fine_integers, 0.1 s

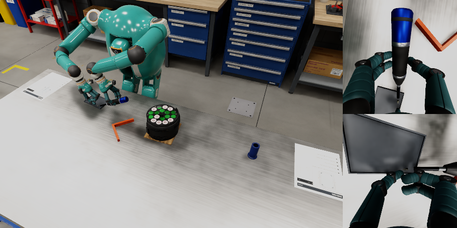R 419 -71 28, -3 33 -94, -10 94 33, 0, tips 0 0 146, 12 11 108, -12 11 109. L 401 94 82, -5 45 -89, 100 10 0, 28, tips 0 23 145, 12 -22 146, -12 -22 146. Base. Camera 1305 875 1007, -68 -31 -67, -41 91 -1
41920,-7106,2763,1583,-30758,-5178,0,0,-10,14568,1151,1096,10821,-1152,1069,10859,40067,9353,8216,-18559,-20403,-4419,2824,0,2325,14515,1151,-2224,14635,-1151,-2193,14593,0,0,0

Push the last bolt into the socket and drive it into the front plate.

41783,-6569,2213,1575,-30771,-5182,0,0,-80,14536,1152,1158,10857,-1151,1052,10892,40127,8799,7837,-18565,-20408,-4438,1325,0,-137,13487,1151,-237,13936,-1151,-153,13868,-4,-10,0
